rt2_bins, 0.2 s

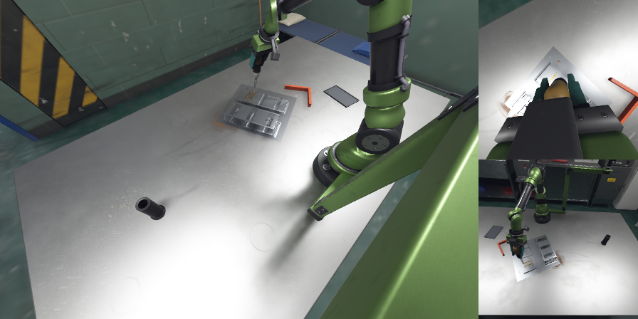R 524 -82 159, 40 -9 -91, -21 -98 0, 37. Camera 31 455 531, 39 -35 -85, -66 -75 0

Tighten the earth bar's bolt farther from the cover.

0 128 128 127 128 128 128 180
